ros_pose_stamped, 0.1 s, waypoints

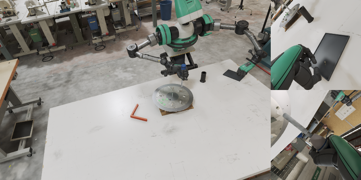R 605 -239 197, 99 -10 -8, 8 98 -16, 0, tips 35 64 102, 20 37 69, 5 36 69, -9 32 64, -22 30 62. L 562 294 22, 1 0 -100, 11 99 0, 3, tips 17 -34 106, 19 -59 108, 6 -44 74, -10 -40 66, -21 -39 60. Base. Camera 1562 -770 1064, -75 12 -66, 26 96 -13
right_pose: {position: {x: 0.6048, y: -0.2391, z: 0.1966}, orientation: {x: -0.024, y: 0.736, z: -0.087, w: 0.671}}
right_gripper: {position: 0.0000}
right_thumb: {thumb_x: 0.0351, thumb_y: 0.0641, thumb_z: 0.1025}
right_index: {index_x: 0.0199, index_y: 0.0374, index_z: 0.0690}
right_middle: {middle_x: 0.0051, middle_y: 0.0362, middle_z: 0.0686}
right_ring: {ring_x: -0.0089, ring_y: 0.0316, ring_z: 0.0641}
right_little: {little_x: -0.0217, little_y: 0.0302, little_z: 0.0619}
left_pose: {position: {x: 0.5617, y: 0.2940, z: 0.0220}, orientation: {x: 0.054, y: 0.999, z: 0.001, w: 0.003}}
left_gripper: {position: 0.0026}
left_thumb: {thumb_x: 0.0175, thumb_y: -0.0341, thumb_z: 0.1060}
left_index: {index_x: 0.0186, index_y: -0.0593, index_z: 0.1080}
left_middle: {middle_x: 0.0065, middle_y: -0.0440, middle_z: 0.0744}
left_ring: {ring_x: -0.0096, ring_y: -0.0402, ring_z: 0.0657}
left_little: {little_x: -0.0214, little_y: -0.0388, little_z: 0.0595}
base: {forward: 0.0000, left: 0.0000, turn_left: 0.000}

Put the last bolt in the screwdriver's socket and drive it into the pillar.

right_pose: {position: {x: 0.6036, y: -0.2385, z: 0.1968}, orientation: {x: -0.028, y: 0.737, z: -0.091, w: 0.669}}
right_thumb: {thumb_x: 0.0342, thumb_y: 0.0659, thumb_z: 0.1017}
right_index: {index_x: 0.0200, index_y: 0.0444, index_z: 0.0568}
right_middle: {middle_x: 0.0047, middle_y: 0.0432, middle_z: 0.0566}
right_ring: {ring_x: -0.0102, ring_y: 0.0415, ring_z: 0.0552}
right_little: {little_x: -0.0214, little_y: 0.0391, little_z: 0.0498}
left_pose: {position: {x: 0.5528, y: 0.2899, z: 0.0193}, orientation: {x: 0.349, y: 0.937, z: 0.001, w: -0.001}}
left_thumb: {thumb_x: 0.0176, thumb_y: -0.0341, thumb_z: 0.1060}
left_index: {index_x: 0.0185, index_y: -0.0595, index_z: 0.1076}
left_middle: {middle_x: 0.0065, middle_y: -0.0441, middle_z: 0.0746}
left_ring: {ring_x: -0.0097, ring_y: -0.0398, ring_z: 0.0643}
left_little: {little_x: -0.0213, little_y: -0.0387, little_z: 0.0595}
base: {forward: -0.0005, left: -0.0004, turn_left: 0.000}
